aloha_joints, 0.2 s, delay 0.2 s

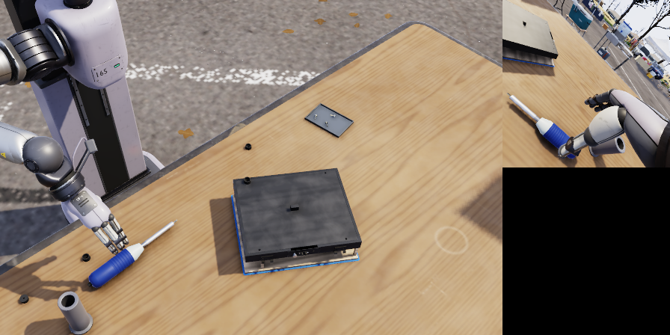R joints 142 67 38 105 -85 -47 35, 530 -251 907, -1 15 -99, 100 5 0, 81, tips 13 -9 104, 17 83 106, 3 87 105, -11 88 102. Torso joints 647. Base. Camera 1143 -430 1788, -48 43 -77, 66 75 1
[2.485, 1.164, 0.658, 1.839, -1.486, -0.818, 0.604, 1.00, 0.013, -0.009, 0.104, 0.017, 0.083, 0.106, 0.003, 0.087, 0.105, -0.011, 0.088, 0.102, 0.647, 0.000, 0.000, 0.000]

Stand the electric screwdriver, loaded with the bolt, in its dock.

[2.387, 1.174, 0.632, 1.855, -1.587, -0.713, 0.658, 0.72, 0.012, 0.004, 0.105, 0.018, 0.074, 0.105, 0.003, 0.074, 0.105, -0.011, 0.074, 0.102, 0.647, 0.000, 0.000, 0.000]
